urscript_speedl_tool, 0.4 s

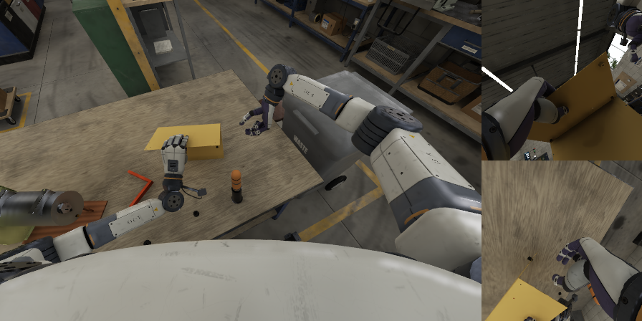R 20 514 480, -86 48 -18, 51 84 -17, 30, tips 15 24 124, 24 69 125, 6 69 125, -10 40 66, -21 39 60. L -207 503 408, 1 20 98, -11 97 -20, 0, tips 16 -41 124, 21 -51 126, 5 -50 125, -13 -48 121, -26 -48 108. Base. Head 0 58. Camera 717, 0 85 53, 100 0 0

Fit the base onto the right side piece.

speedl(in_tool([0.005, -0.034, 0.096, -0.01, -0.02, -0.01]), a=5) # right
rq_move(176) # right
set_thumb([0.000, 0.000, 0.000]) # right
set_index([0.000, 0.000, 0.000]) # right
set_middle([0.000, 0.000, 0.000]) # right
set_ring([0.000, 0.000, 0.000]) # right
set_little([0.000, 0.000, 0.000]) # right
speedl(in_tool([0.005, 0.012, -0.036, 0.04, 0.00, -0.01]), a=5) # left
rq_move(255) # left
set_thumb([0.000, 0.000, 0.000]) # left
set_index([0.000, 0.000, 0.000]) # left
set_middle([0.000, 0.000, 0.000]) # left
set_ring([0.000, 0.000, 0.000]) # left
set_little([0.000, 0.000, 0.000]) # left
set_base([0.000, 0.000, 0.000])
set_head([0.00, 0.00])
